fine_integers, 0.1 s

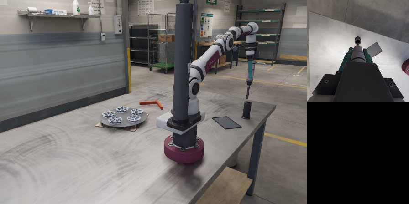R -77 -541 253, -12 -3 -99, -20 98 0, 32. Camera -425 704 510, 61 -72 -33, -77 -64 -1
-7738,-54122,25319,3065,-30028,238,3227

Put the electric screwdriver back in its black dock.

-8483,-54199,24615,3026,-30040,210,0
